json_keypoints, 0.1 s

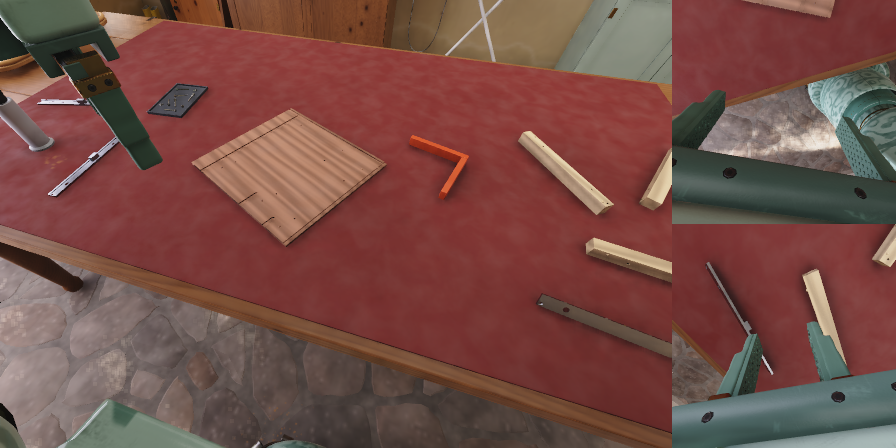R 550 -330 909, -2 0 -100, 95 -32 -2, 46. L 398 300 1017, 0 0 -100, -50 -87 0, 110. Base. Head 17 53. Camera 220 22 1188, 57 18 -80, 29 -96 0
{"right": {"points": [552.2, -331.0, 1028.7, 518.7, -320.1, 909.3, 581.0, -340.9, 908.0]}, "left": {"points": [398.1, 300.0, 1136.8, 365.4, 243.4, 1017.0, 430.0, 356.2, 1016.6]}, "base": [0.0, 0.0, 0.000], "head": [0.298, 0.925]}

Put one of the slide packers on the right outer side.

{"right": {"points": [595.8, -338.3, 995.0, 562.9, -335.0, 875.1, 628.3, -341.9, 875.0]}, "left": {"points": [398.3, 300.1, 1136.7, 365.5, 243.5, 1016.9, 430.1, 356.3, 1016.4]}}
